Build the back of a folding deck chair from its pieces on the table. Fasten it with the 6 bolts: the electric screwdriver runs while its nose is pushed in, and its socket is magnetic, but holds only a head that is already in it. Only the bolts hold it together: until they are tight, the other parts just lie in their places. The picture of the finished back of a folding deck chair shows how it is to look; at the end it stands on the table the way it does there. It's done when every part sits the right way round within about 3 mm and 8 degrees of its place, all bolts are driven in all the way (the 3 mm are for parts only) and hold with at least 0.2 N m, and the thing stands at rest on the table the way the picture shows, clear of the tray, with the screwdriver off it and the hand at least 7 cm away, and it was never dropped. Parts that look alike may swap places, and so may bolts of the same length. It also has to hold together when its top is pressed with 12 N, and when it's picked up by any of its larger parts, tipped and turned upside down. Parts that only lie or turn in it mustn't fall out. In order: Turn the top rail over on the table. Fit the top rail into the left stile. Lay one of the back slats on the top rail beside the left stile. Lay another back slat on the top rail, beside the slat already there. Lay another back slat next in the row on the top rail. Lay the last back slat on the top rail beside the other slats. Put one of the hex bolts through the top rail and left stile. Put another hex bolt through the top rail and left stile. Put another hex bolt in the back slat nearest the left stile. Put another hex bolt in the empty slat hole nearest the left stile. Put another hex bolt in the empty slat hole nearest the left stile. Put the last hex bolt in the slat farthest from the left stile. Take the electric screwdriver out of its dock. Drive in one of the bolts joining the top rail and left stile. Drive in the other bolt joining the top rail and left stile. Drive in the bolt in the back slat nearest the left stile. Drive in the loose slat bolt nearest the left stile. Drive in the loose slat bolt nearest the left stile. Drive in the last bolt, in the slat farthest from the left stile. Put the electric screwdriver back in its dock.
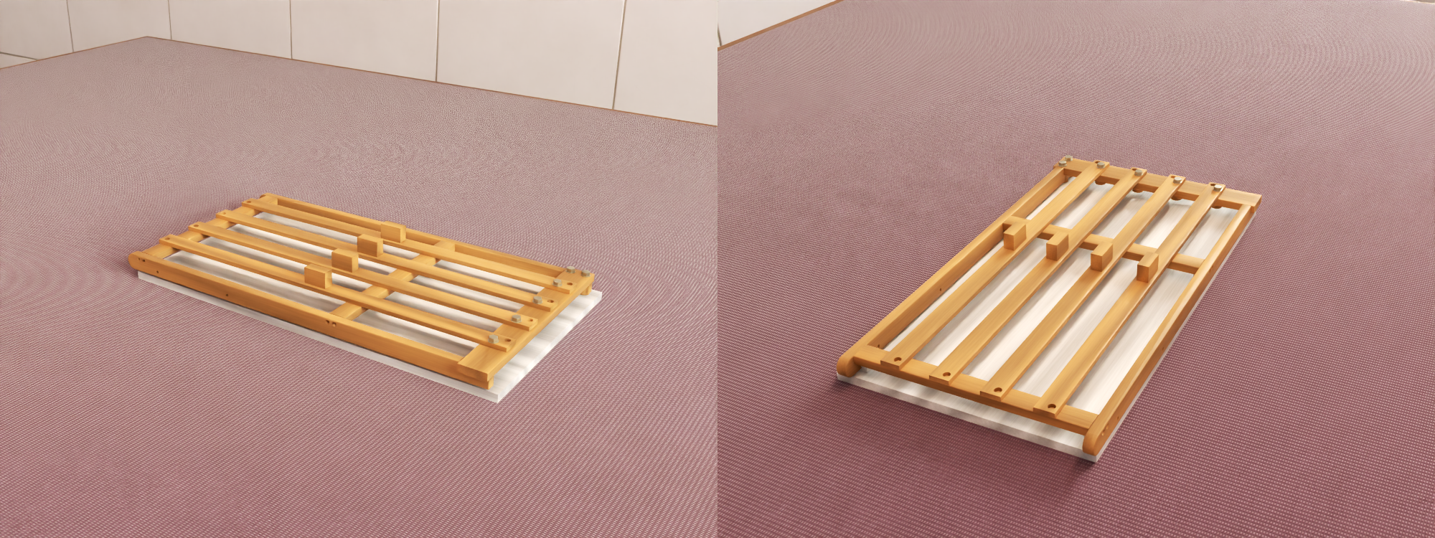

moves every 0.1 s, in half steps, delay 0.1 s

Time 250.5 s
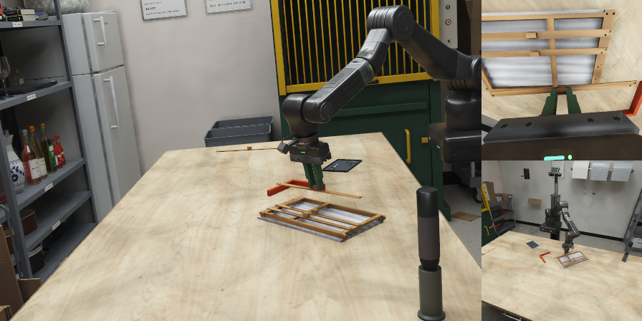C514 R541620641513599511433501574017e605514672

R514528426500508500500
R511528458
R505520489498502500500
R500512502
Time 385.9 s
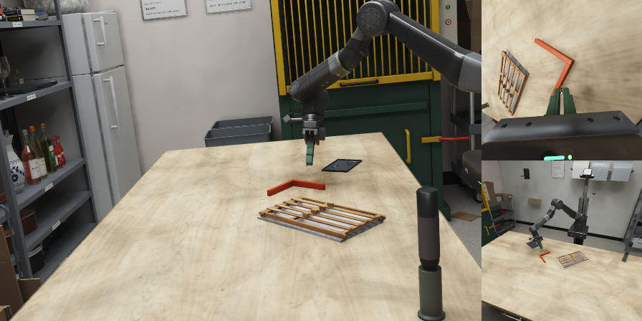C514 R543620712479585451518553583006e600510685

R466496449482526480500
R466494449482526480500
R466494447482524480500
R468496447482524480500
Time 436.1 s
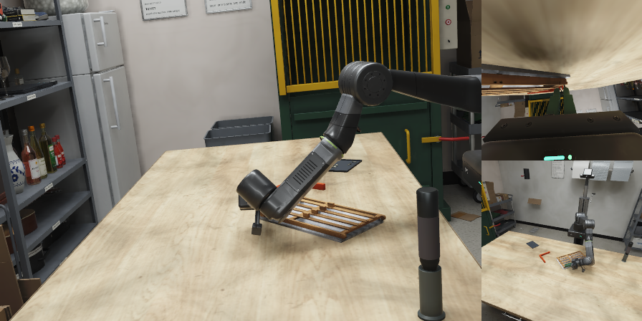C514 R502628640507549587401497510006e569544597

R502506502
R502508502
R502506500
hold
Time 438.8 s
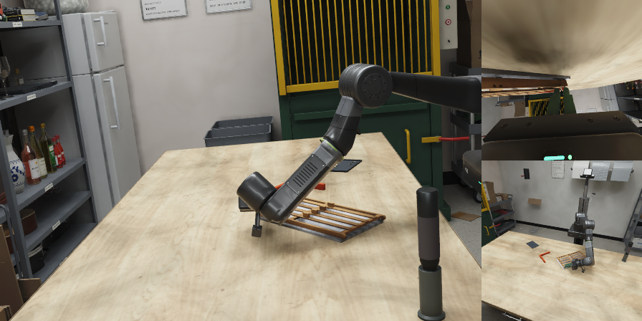C514 R502629639507549587401497510006e569545597

hold
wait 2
R504500500
R504498500
R502496502
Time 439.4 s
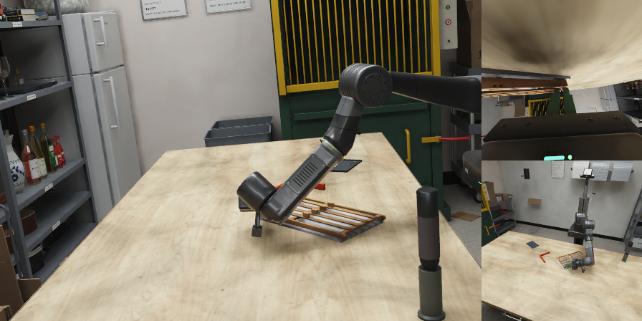C514 R502629639507549587401497510006e569545597

R502496502
R502502502
R502508502
hold
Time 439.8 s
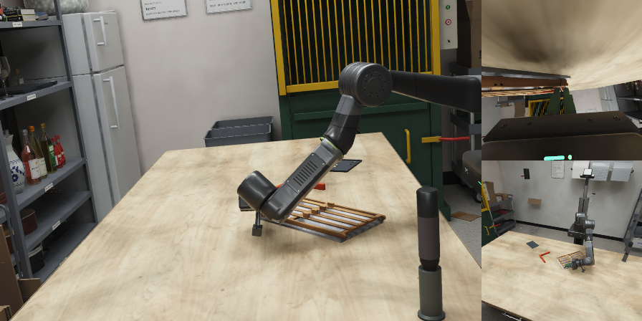C514 R502629639507549587401497510006e569545597

hold
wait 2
R502502502
hold
hold
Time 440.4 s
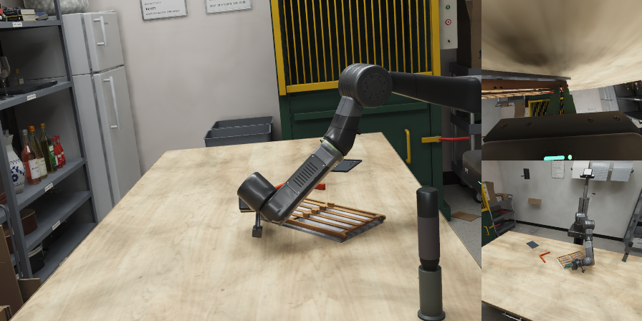C514 R502630639507549587401497510006e569545597

hold
hold
hold
hold
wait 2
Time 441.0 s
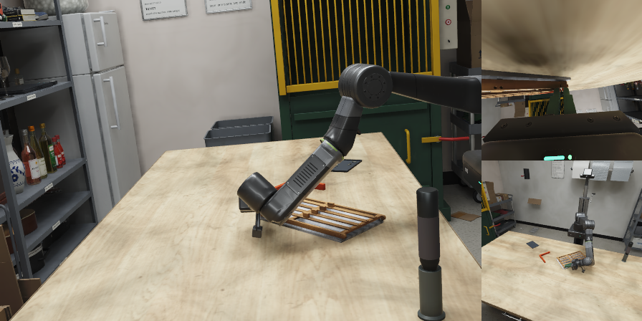C514 R502630639507549587401497510006e569545597

hold
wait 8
R502502502500500500505
hold
hold
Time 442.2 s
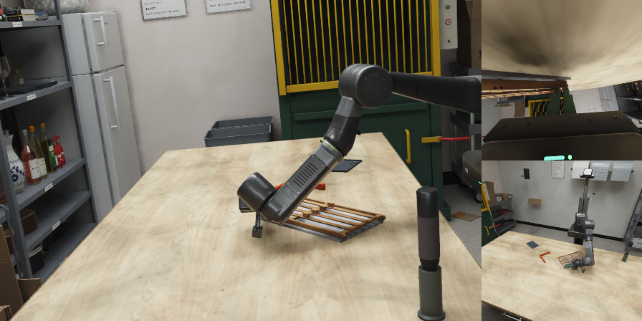C514 R502630639507549587401497510006e569545597

hold
hold
hold
hold
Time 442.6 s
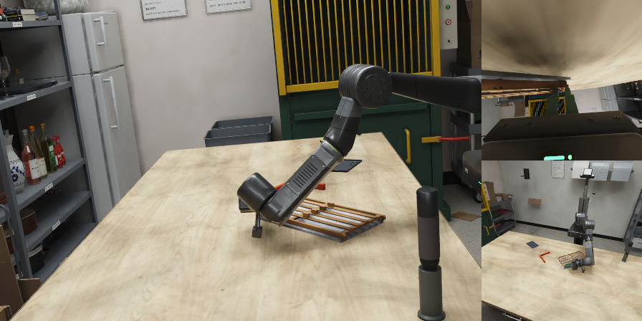C514 R502630639507549587401497510011e569546597

hold
hold
hold
hold
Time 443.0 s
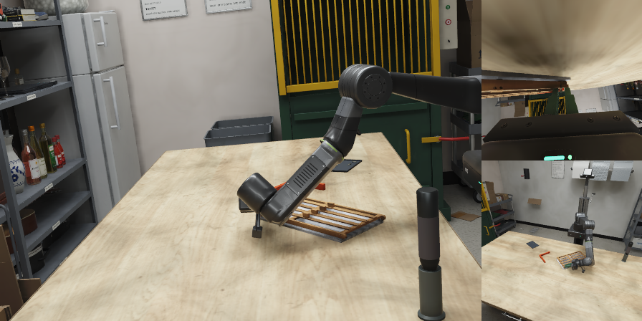C514 R502630639507549587401497510011e569546597

hold
hold
hold
hold
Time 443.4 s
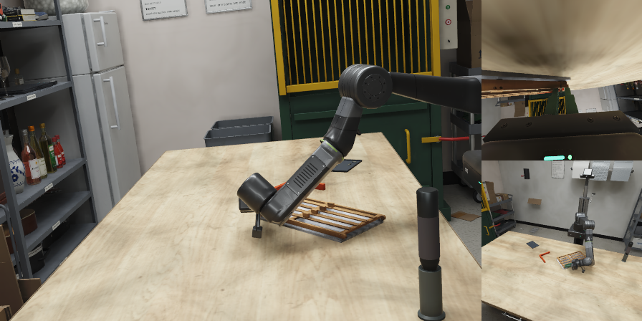C514 R502630639507549587401497510011e569546597

hold
hold
hold
hold
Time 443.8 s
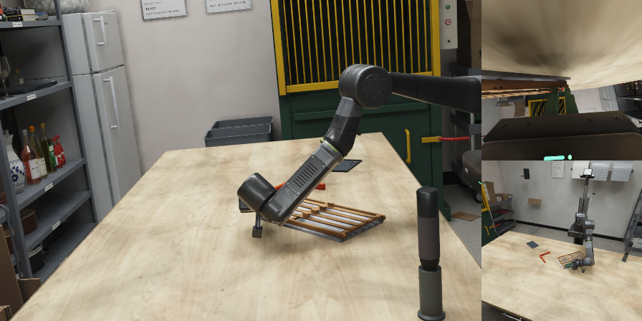C514 R502630639507549587401497510011e569546597

hold
hold
hold
hold
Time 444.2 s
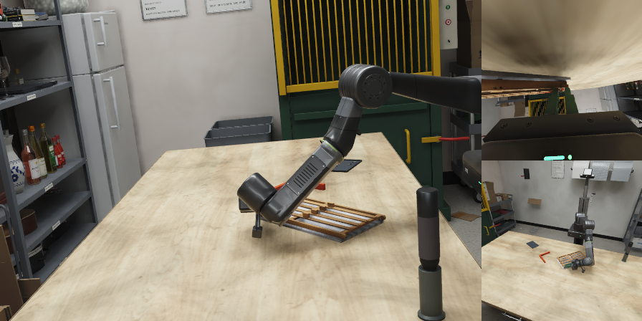C514 R502630639507549587401497510011e569546597

hold
hold
hold
hold
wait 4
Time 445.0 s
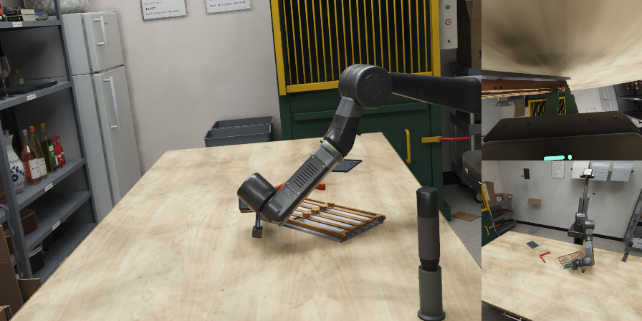C514 R502630639507549587401497510011e569546597

hold
hold
hold
hold
hold
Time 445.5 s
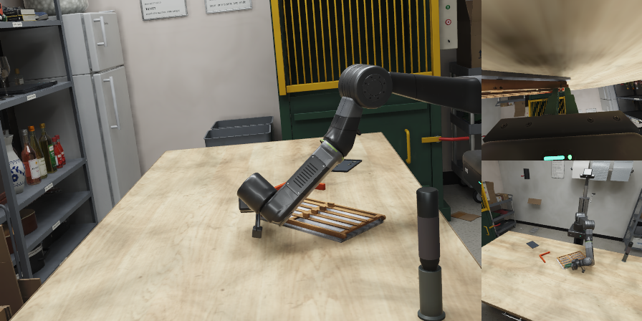C514 R502630639507549587401497510011e569546597

hold
hold
hold
hold
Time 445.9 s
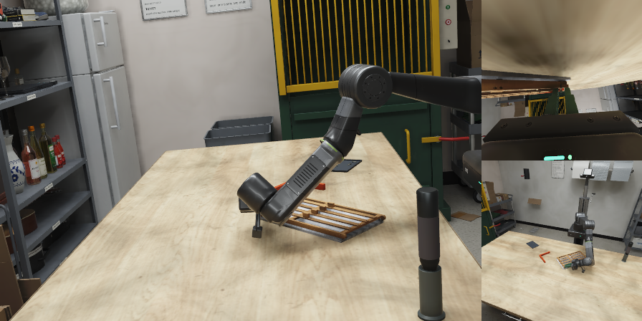C514 R502630639507549587401497510011e569546597

hold
hold
hold
hold
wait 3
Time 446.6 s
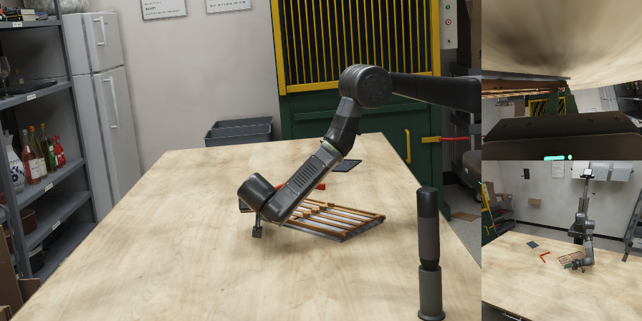C514 R502630639507549587401497510011e569546597

hold
hold
hold
hold
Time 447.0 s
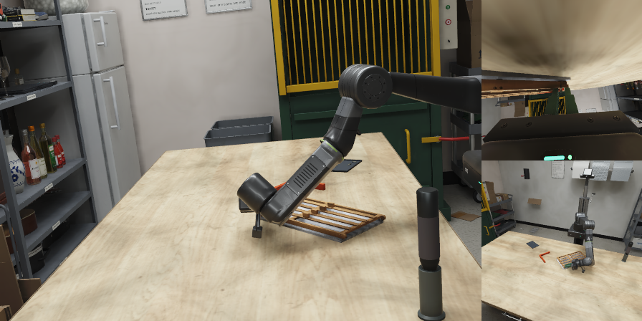C514 R502630639507549587401497510011e569546597

hold
hold
hold
hold
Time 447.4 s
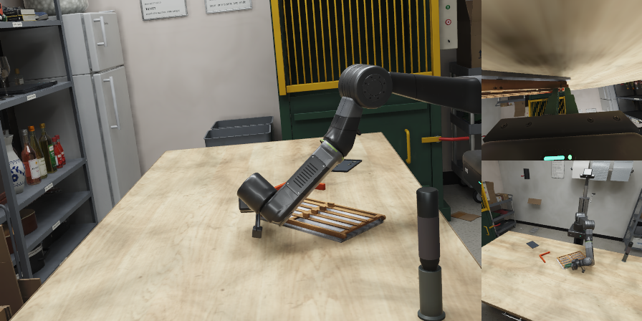C514 R502630639507549587401497510011e569546597

R502490500
R504476502
R512452515494502505500
R523438532491502509500
R540452554485504514500
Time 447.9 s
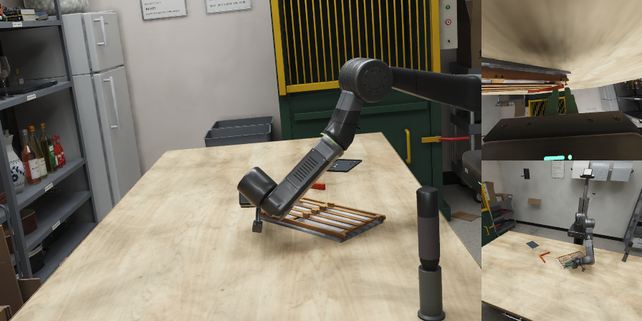C514 R504623642506551586401495511011e571533600

R552480571480506516500
R557496582476508519500
R559502586476508521500
R559502584476508519500
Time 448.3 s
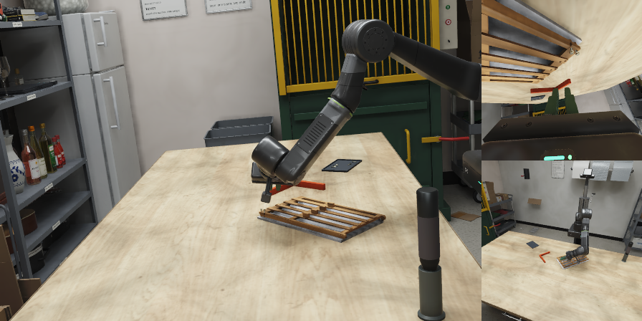C514 R515619658502564577403484517011e577514613

R559498582474510519500
R559500580474510519500
R561506580476510517500
R561506580475510515500
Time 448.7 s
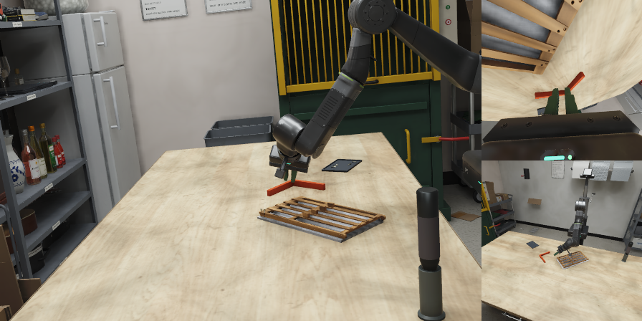C514 R526619674498576565407475526011e582503625

R559504580475512515500
R559504580476512517500
R559504578473512515500
R560500576473512513500
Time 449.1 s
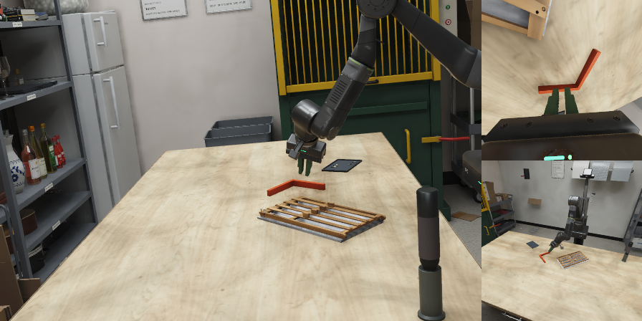C514 R541621694492587548414470541011e592494646

R558496576475512513500
R554496569479512512500
R547498559481510510500
R542502554481508508500
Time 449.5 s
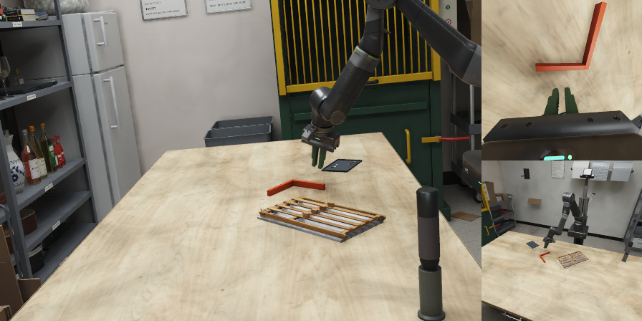C514 R553621710487594532421470554011e600490659

R542500554481510508500
R542498558481510506500
R543498562481510506500
R547502565479512508500
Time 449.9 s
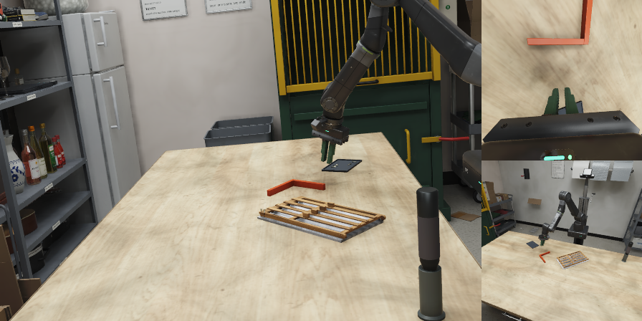C514 R560621721483596520426474562011e605490667

R554502571475512509500
R556500575473512507500
R556496576473512507500
R561496578473514507500
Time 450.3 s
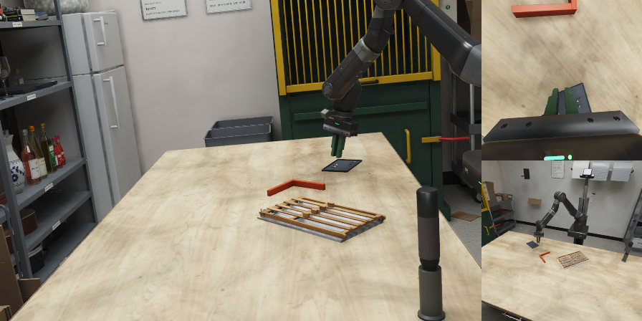C514 R573622739477597501435484574011e616495687

R563496580473514507500
R556512571474512505500
R544530558478510504500
R526534533486506501500
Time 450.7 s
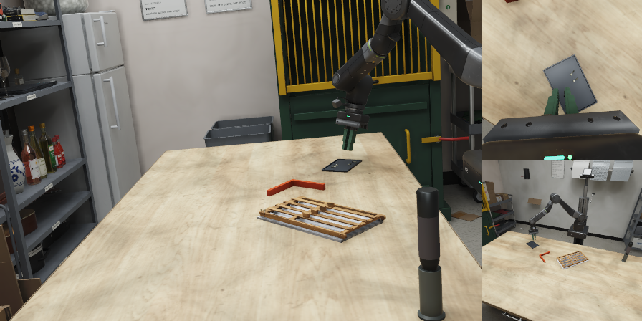C514 R584623754473595486442495581011e623502699

R509526511
R502518498
R500510498
hold
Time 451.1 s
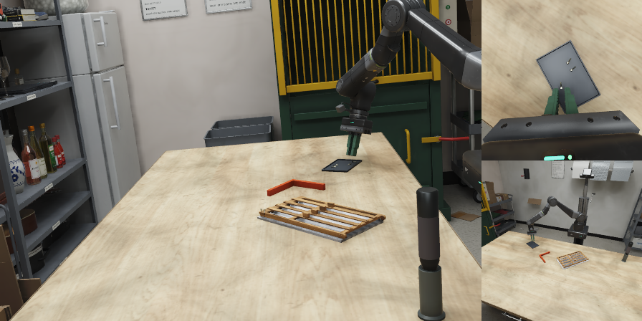C514 R587629759471594480444500583011e624509705

R502500498
hold
hold
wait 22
R500502498
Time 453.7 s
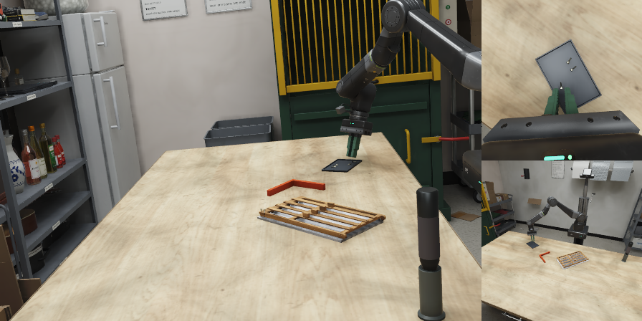C514 R587630759472594481444500583011e624510705

R498510496500498502500
R495518494500494502500
R495520492500494502500
R497518492500496500500
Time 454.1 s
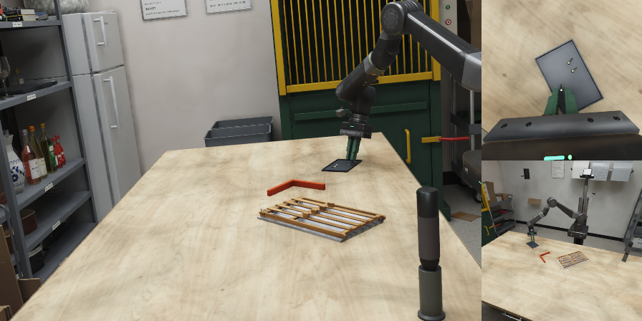C514 R586633758471594480442500581011e623512706

R500514496
R502508498
R502502498
hold
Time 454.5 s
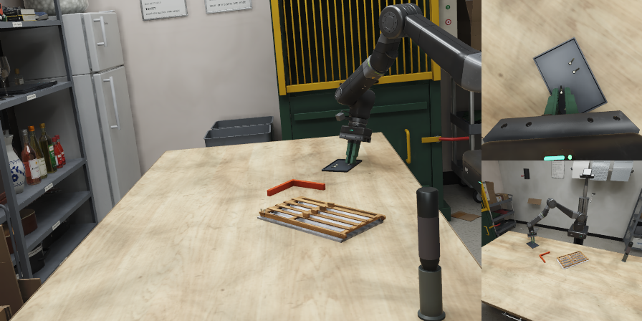C514 R586636758472594480441500581011e622514707

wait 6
R502496498
R500494496
hold
R500498496
R500502496
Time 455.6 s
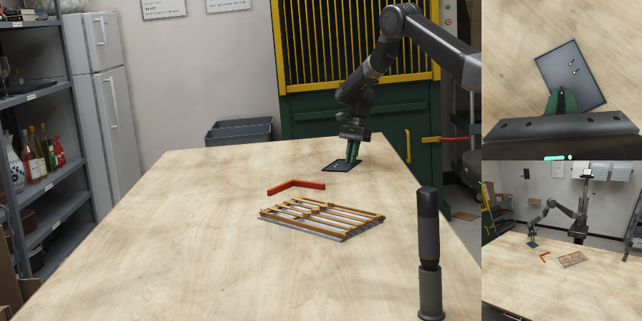C514 R585635758472594479441500581011e622513707

hold
hold
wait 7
R500496498
hold
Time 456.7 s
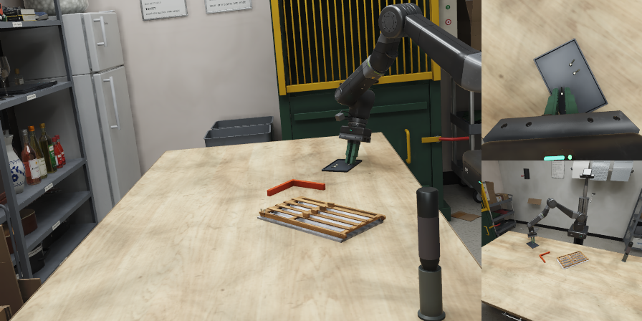C514 R585636757472594479441500581011e622514707

R502498500
R504500502
R504502500
R502502498
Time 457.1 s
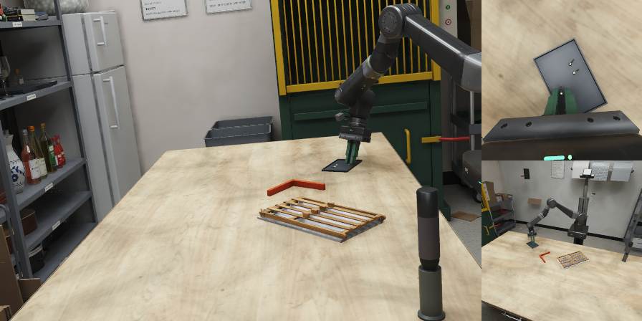C514 R585636758472594480441500581011e622514707

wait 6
R502502498500500500497
hold
hold
hold
R502502498500500500497
hold
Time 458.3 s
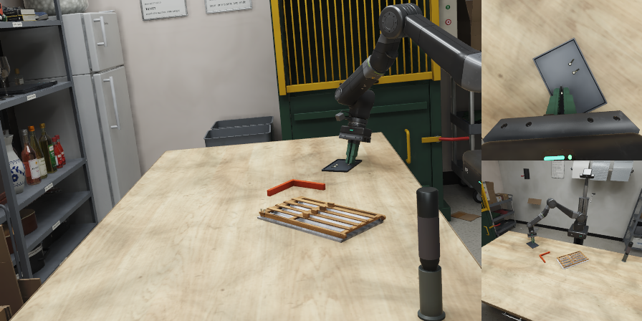C514 R585636758471594480441500581007e622514707

hold
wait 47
R502494498
R504480498
R497454490504498500500
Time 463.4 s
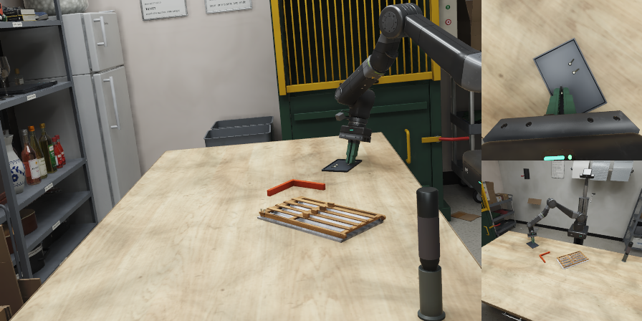C514 R585634758472594479441500581006e623513706

R488434481508498497500
R474438461514496495500
R461460438519494492500
R452480425523492490500
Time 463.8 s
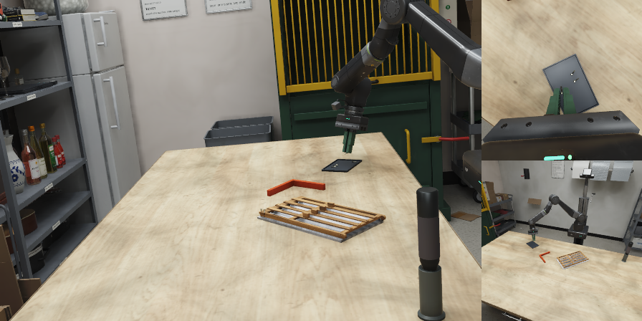C514 R581623751475596486439495579006e622503699

R450490423523490490500
R449498421523490490500
R448502423525492487500
R447500421525492487500
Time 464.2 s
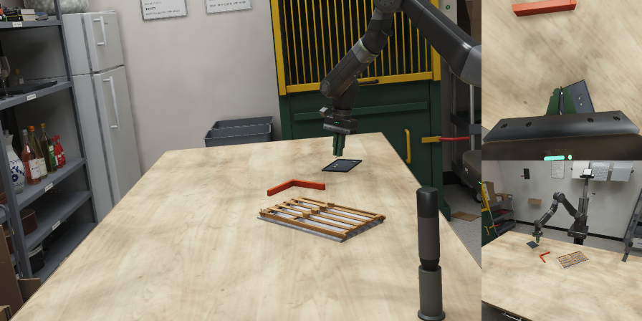C514 R568622733485599505432486572006e610493679

R449498419523492488500
R451498419523492488500
R449496419523490488500
R449496419523490486500
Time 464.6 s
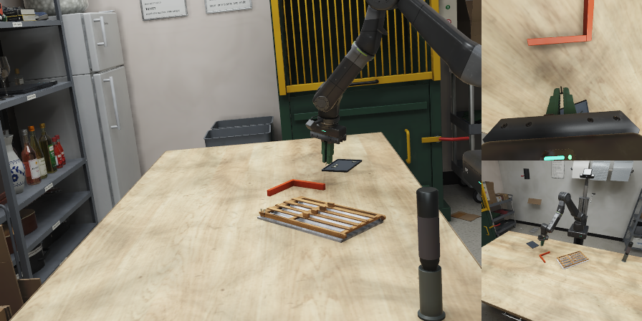C514 R557622715494598521426481564006e600492663

R451498419523492486500
R449498419523492486500
R449496421523492486500
R450496423523492486500
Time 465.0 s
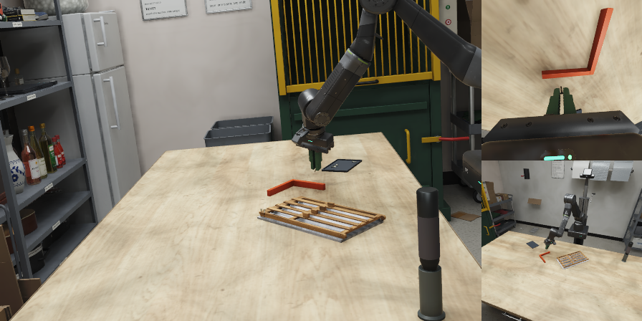C514 R545621697504592538420480556006e591495647

R450494425520492484500
R452494423520492484500
R449494421520494484500
R449494421520494484500
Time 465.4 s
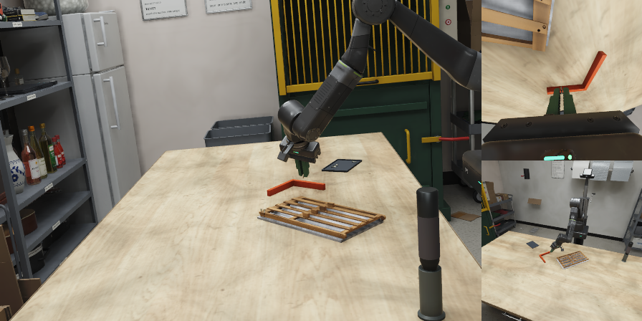C514 R534620680512584553414482548006e583502632

R452494423520492482500
R451494421520492482500
R449492419520494482500
R447492419520494482500
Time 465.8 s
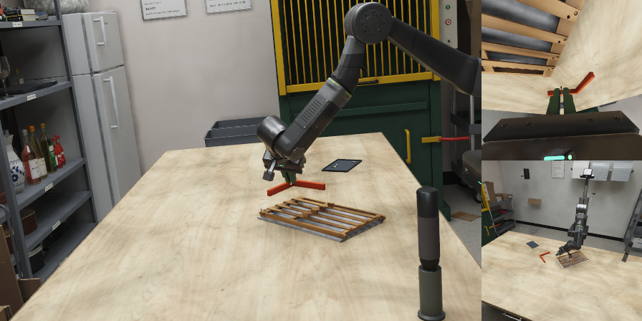C514 R522619662520572566410488541006e576514616

R447494419520494482500
R449494421520496482500
R449496421520496482500
R454510430518496482500
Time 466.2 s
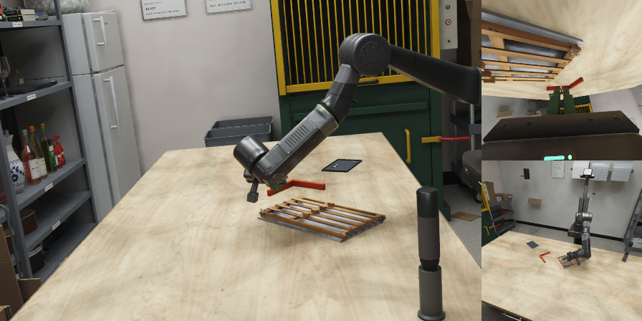C514 R512618646526560576407494537006e572528606

R464528443514496484500
R478534466509498491500
R493526489
R500516502
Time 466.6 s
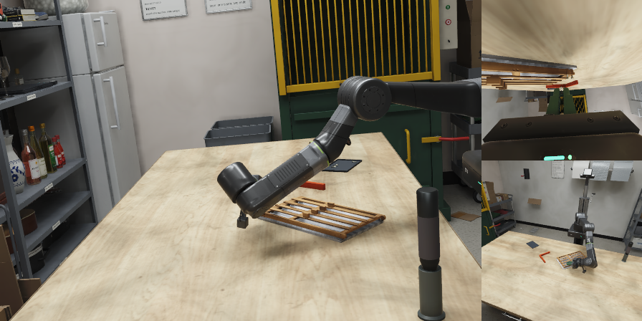C514 R505623635530550581406500535006e568552597

R500510504500498500500
R502506504
R502500502500500500500
R502498502
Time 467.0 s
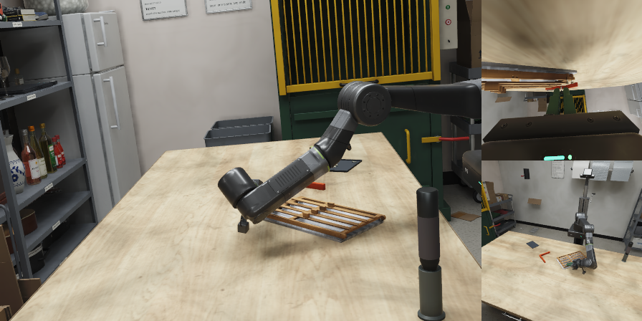C514 R504625635529550582406500534006e568556597

hold
hold
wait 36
R503498506
R506498515500500502500
